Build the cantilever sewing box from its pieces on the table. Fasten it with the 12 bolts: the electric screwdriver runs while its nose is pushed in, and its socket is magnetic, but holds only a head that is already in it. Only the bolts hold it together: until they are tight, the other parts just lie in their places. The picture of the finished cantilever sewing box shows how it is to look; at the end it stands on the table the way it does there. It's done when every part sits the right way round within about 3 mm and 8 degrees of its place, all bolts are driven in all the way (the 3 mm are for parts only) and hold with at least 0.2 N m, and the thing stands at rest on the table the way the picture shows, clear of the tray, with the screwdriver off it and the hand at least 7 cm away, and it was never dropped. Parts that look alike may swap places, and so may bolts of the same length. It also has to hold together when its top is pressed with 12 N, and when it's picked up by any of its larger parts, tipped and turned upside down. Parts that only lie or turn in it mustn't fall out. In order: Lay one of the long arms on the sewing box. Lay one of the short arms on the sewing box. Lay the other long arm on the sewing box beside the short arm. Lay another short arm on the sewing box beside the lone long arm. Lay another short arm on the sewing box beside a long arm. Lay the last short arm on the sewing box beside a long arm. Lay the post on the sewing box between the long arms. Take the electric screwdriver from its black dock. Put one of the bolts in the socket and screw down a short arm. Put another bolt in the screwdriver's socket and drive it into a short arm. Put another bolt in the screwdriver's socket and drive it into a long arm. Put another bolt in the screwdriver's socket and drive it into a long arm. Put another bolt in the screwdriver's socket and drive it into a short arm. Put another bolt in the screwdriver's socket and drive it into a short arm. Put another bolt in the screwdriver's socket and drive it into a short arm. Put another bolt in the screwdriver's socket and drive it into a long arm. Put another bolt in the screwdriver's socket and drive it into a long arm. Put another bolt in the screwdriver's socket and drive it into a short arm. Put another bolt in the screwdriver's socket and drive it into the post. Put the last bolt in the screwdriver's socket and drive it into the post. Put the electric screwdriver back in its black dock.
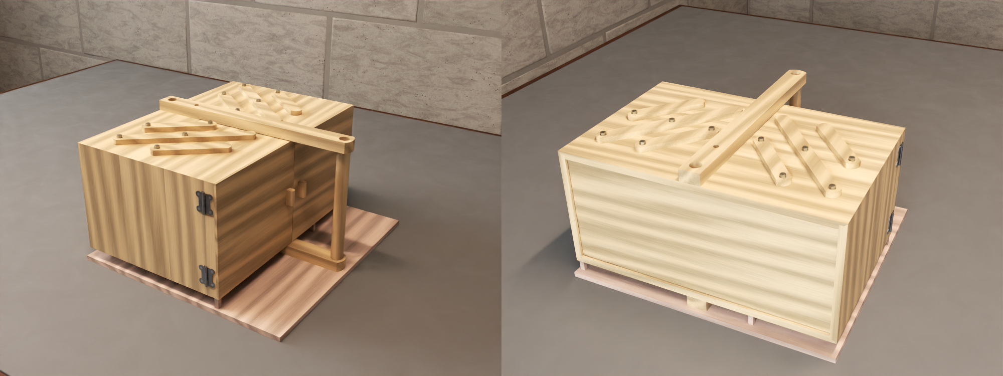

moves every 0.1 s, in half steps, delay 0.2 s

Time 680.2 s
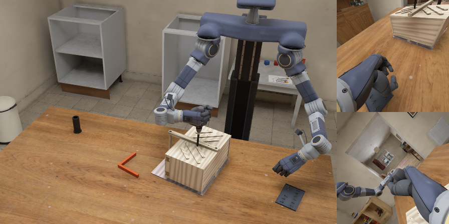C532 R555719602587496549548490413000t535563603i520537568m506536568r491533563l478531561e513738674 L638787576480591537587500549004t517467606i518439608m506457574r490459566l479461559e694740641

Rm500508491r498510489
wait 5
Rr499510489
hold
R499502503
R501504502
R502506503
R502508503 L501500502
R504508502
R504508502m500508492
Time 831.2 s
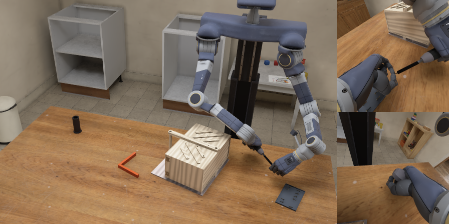C532 R610794627487596525581496558000t535564603i520538568m505536568r491533563l478531561e543734647 L635791582483590541588495547000t519461606i520449608m507455565r490458557l478459552e688744645

hold
hold
hold
hold
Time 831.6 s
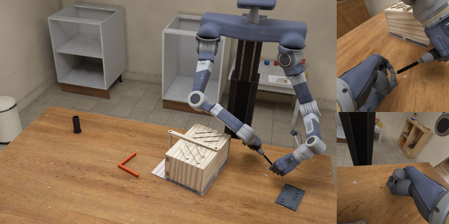C532 R610794627487596525581496558000t535564603i520538568m505536568r491533563l478531561e543734647 L635791582483590541588495547000t519461606i519449608m507455565r490458557l478459552e688744645

hold
hold
Lt500495498
Rl500511486
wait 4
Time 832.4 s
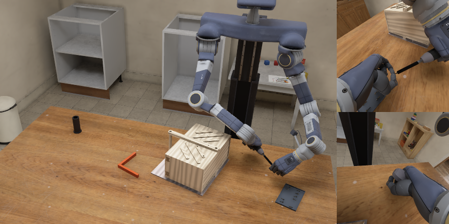C532 R610794627486596525581496558000t535564603i520538568m506536568r491533563l478531561e543734647 L635791582483590541588495547000t519461606i519449608m507455565r490458557l478459552e688744645

hold
hold
Rm500507491
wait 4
Rr499511490 Lt500496497
Rl499510486
Rm500508492
hold
hold
hold
Lt500498499i500501499
Rr498510490 Lt500501500i500499500
Lt500502500i500498500
Lt500504500i500497500
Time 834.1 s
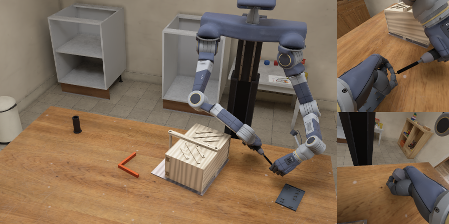C532 R610794627486596525581496558000t535564603i520538568m506536568r491533563l478531561e543734647 L635791582483590541588495547000t518461606i519448608m507455565r490458557l478459552e688744645

Lt500507500i499491500m500501503r500500502l500500502
Lt500504500m500501505r500501504
Li499495500m499501507l501503503
Lt499500500m499500506l500501503
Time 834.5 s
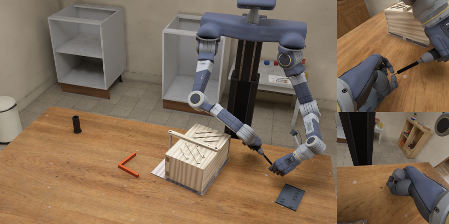C532 R610794627487596525581496558000t535564603i520538568m506536568r490533563l478531561e543734647 L635791582483590541588495547002t518466606i519442608m507456567r490458558l478459553e688744645

Lr500500502l500500503
L500496500m500500502r500500502l500500503
R496496505r499510490 L501492497r500500502
R493494508 L501488495r500500502
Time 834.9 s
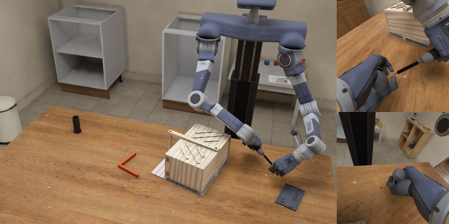C532 R610794627487596525581496558000t535564603i520538568m506536568r490533563l478531561e543734647 L636791581483590541588495547004t517467606i518439608m506456573r490459562l478460557e688744645

R492488514 L501484490498500501500r500500502l501500501
R490482515500502500500 L504482486497500502500
R489468513503508501500e477498504 L505484485495498503500r500501501
R489450509505514501500l500511485 L506488487495498503500r500501501
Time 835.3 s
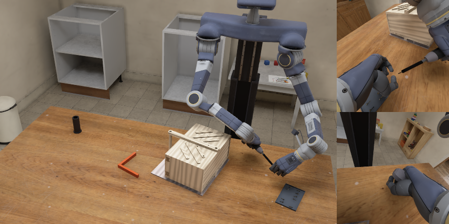C532 R608792629487596525581496558000t535564603i520538568m506536568r491533563l478531561e541735648 L636789579483590540588496547004t517467606i518439608m506457574r490459565l479461559e689743643

R490432499507520500500 L507492492
R493416488510526501500 L504496495498500504500
R494406478513530502500 L503498498
R496404472516534500500e484478484 L504500502498498501500
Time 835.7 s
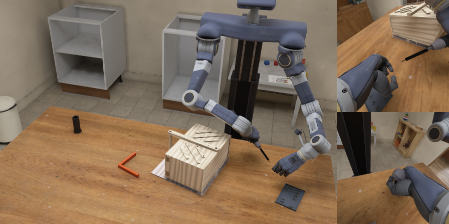C532 R606780630489594532588494547000t535564603i520538568m506536568r491533563l478531561e536735650 L638787576481591537588499548004t517467606i518439608m506457574r490460566l479461559e689742642

R494406469519536501500m499508492
R490408467519538501500
R487410466521540500500
R483414463522542499500
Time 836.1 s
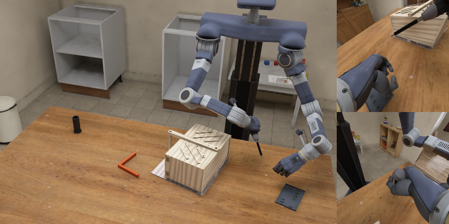C532 R605757622500588548598491517000t535564603i520538568m505536568r491533563l478531561e531730647 L638787576479591536587500549004t517467606i518439608m506457574r490460566l479461559e689743643

R479418459524542498500e477480492
R475422457526540497500l499510486
R468426454528540496500i501507491m500508492r499510489
R461430453528540493500
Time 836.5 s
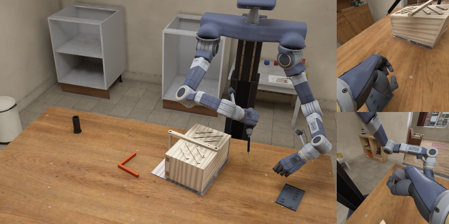C532 R602738613519577561598489483000t535564603i520538568m505536568r491533563l478531561e527726645 L638787576479591536587500549004t517467606i518439608m506457574r490460566l479461559e689743643

R453438451530538492500
R447442448531536494500
R442448448533536493500e476478498
R436454449533536490500
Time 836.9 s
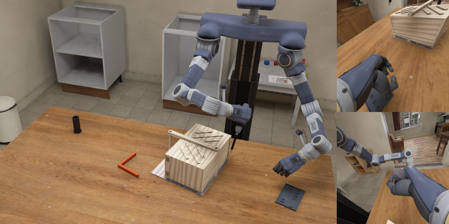C532 R595725603540561569589491456000t535564603i520538568m505536568r491533563l478531561e524724645 L638787576479591536587500549004t517467606i518439608m506457574r490460566l479461559e689743643

R431464452534534487500
R431470457533532485500
R431478461532530484500r499511490
R432486466529528483500m500508492
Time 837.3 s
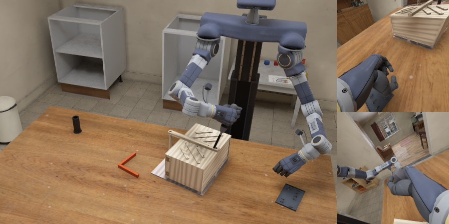C532 R581715591563537568574499433000t535564603i520538568m505536568r491533563l478531561e519721646 L638787576479591536587500549004t517467606i518439608m506457574r490460566l479461559e689743643

R427492470530528480500
R425496474530528480500l500511486e481502516
R430502478527524482500
R441508486522518482500
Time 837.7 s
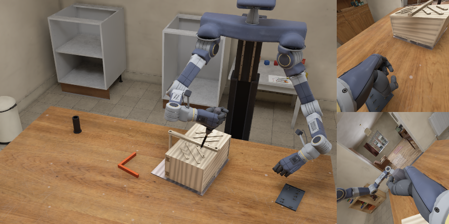C532 R563711582582506556556510417000t535564603i520538568m505536568r491533563l478531561e515722650 L638787576479591536587500549004t517467606i518439608m506457574r490460566l479461559e689743643

R457510493515512486500
R473512497509508492500i501507492
R487512501505504497500
R497510502
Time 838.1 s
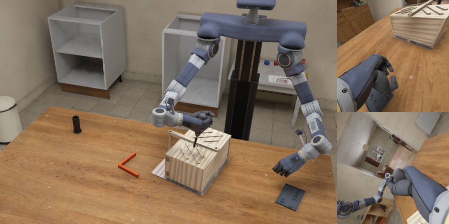C532 R553713578588490547548515414000t535564603i520538568m505536568r491533563l478531561e514723653 L638787576479591536587500549004t517467606i518439608m506457574r490460566l479461559e689743643

R501506502
R502502503
R502500503
R501500502499500503500
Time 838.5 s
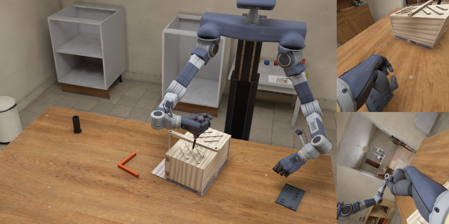C532 R552715578588489546548516414000t535564603i520538568m505536568r491533563l478531561e514724653 L638787576479591536587500549004t517467606i518439608m506457574r490460566l479461559e689743643

R501500502
Rl499510486
R500498504
R500498504
hold
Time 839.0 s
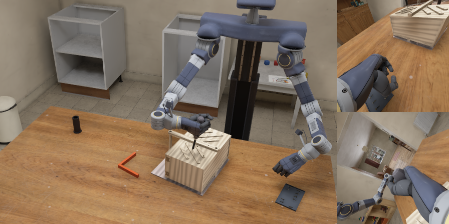C532 R552715578588489546548516414000t535564603i520538568m505536568r491533563l478531561e514724652 L638787576479591536587500549004t517467606i518439608m506457574r490460566l479461559e689743643

hold
hold
hold
hold
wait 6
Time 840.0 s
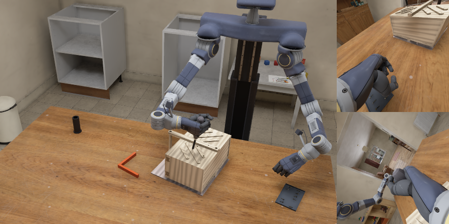C532 R552715578588489546548516414000t535564603i520538568m505536568r491533563l478531561e514724652 L638787576479591536587500549004t517467606i518439608m506457574r490460566l479461559e689743643

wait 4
Rl500511486
Rm501508492
hold
Ri500508492
hold
hold
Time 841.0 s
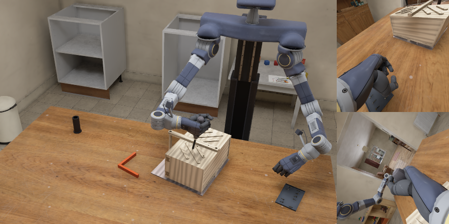C532 R552715578588489546548516414000t535564603i520538568m506536568r491533563l478531561e514724653 L638787576479591536587500549004t517467606i518439608m506457574r490460566l479461559e689743643

Rm499507492
hold
hold
hold
Ri501507492r498510490l499510486
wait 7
Ri501507491
Rr499511490
hold
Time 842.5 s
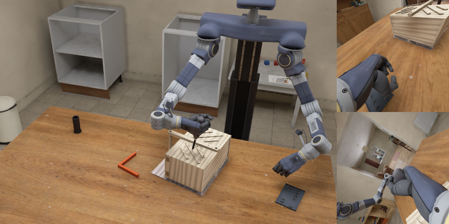C532 R552715578588489546548516414000t535564603i520538568m505536568r490533563l478531561e514724652 L638787576479591536587500549004t517467606i518439608m506457574r490460566l479461559e689743643

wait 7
Ri502507492r499510490l500511486
hold
Rm501508492
Ri501507492
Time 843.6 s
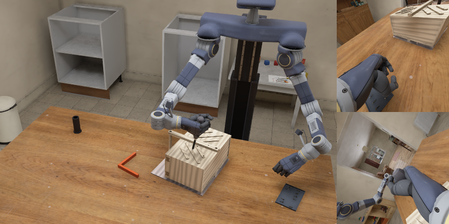C532 R552715578588489546548516414000t535564603i521538568m506536568r491533563l478531561e514724653 L638787576479591536587500549004t517467606i518439608m506457574r490460566l479461559e689743643

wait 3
Rm499507492
R501500502
R501502502499502503500i500507492
R501504502
R501506502
R504506502l499510486
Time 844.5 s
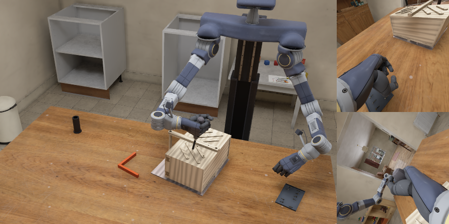C532 R553716578588490546547516413000t535564603i520538568m505536568r491533563l478531561e514724653 L638787576479591536587500549004t517467606i518439608m506457574r490460566l479461559e689743643

R502504503
R502502503
R502502503
hold
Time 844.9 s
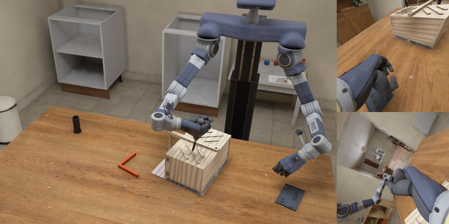C532 R553718577588490546547517413000t535564603i520538568m505536568r491533563l478531561e514724653 L638787576479591536587500549004t517467606i518439608m506457574r490460566l479461559e689743643

R501500502
R503500501
R503498501
hold
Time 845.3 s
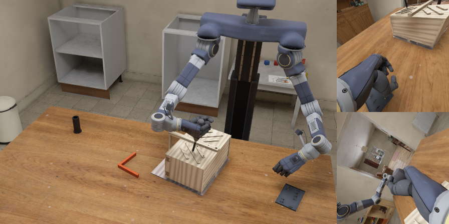C532 R553719577588490546547517413000t535564603i520538568m505536568r491533563l478531561e515724652 L638787576479591536587500549004t517467606i518439608m506457574r490460566l479461559e689743643

R498496508495500499500
R495496519489500497500
R493496527484498496500i501507492
R490496531481498495500
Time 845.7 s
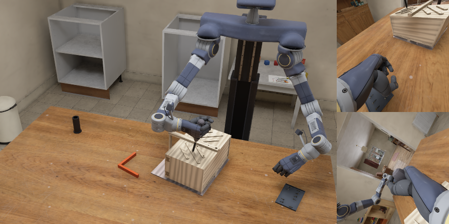C532 R553718578588490546547515413000t535564603i520538568m505536568r491533563l478531561e515725654 L638787576479591536587500549004t517467606i518439608m506457574r490460566l479461559e689743643

R490498534481500495500
R490498534481498495500
R490496531483498494500e496510516
R489494529483498494500
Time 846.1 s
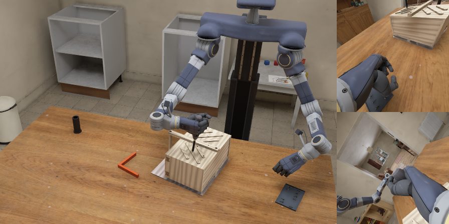C532 R551718584588492547547503412000t535564603i520538568m505536568r491533563l478531561e515729657 L638787576479591536587500549004t517467606i518439608m506457574r490460566l479461559e689743643

R491496528484498496500
R493496520489500497500m500508492
hold
R500498504
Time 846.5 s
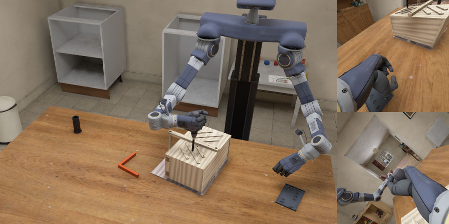C532 R549718590587494548548490413000t535564603i520538568m505536568r491533563l478531561e514732661 L638787576479591536587500549004t517467606i518439608m506457574r490460566l479461559e689743643

R502498503498498501500l500511486
hold
hold
hold
